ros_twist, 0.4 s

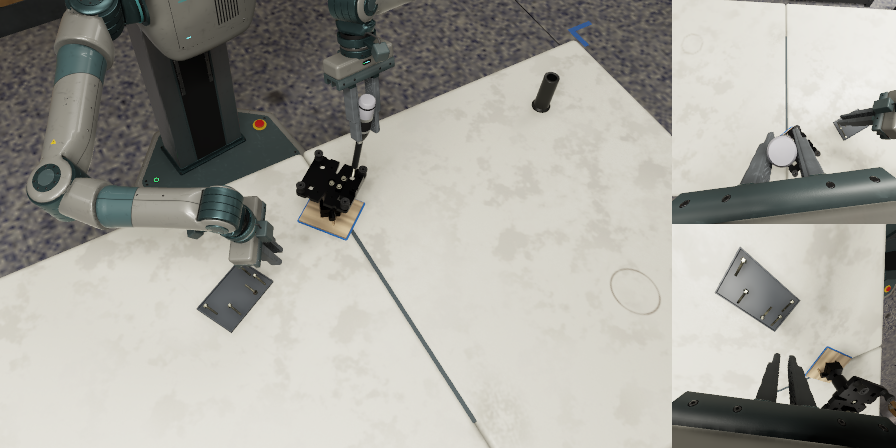R 687 -200 870, 3 35 -94, -76 62 20, 15. L 663 42 1081, 33 -10 -94, 0 -99 10, 33. Base. Camera 1322 -527 2128, -42 32 -85, 59 81 1

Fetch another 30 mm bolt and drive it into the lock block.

right_twist: {linear: {x: -0.020, y: -0.115, z: -0.097}, angular: {x: -0.60, y: 0.24, z: -1.08}}
right_gripper: {position: 0.010}
left_twist: {linear: {x: -0.007, y: 0.008, z: -0.043}, angular: {x: 0.11, y: -0.02, z: -0.10}}
left_gripper: {position: 0.018}
cmd_vel: {linear: {x: 0.000, y: 0.000}, angular: {z: 0.000}}
